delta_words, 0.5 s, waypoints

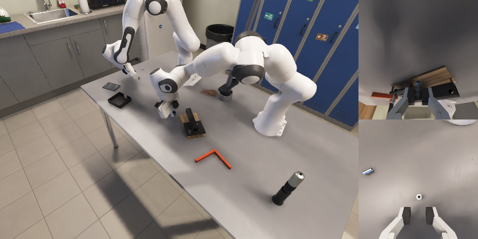R -339 770 1335, 58 77 27, 41 1 -91, 24. L -22 772 859, 35 92 -15, 40 -1 91, 11. Camera 841, 1 69 72, 100 -2 0

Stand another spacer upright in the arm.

R right 0 L right 29 up 7 near 31 tipnear 10 ccw 4 tipright 25 close 11
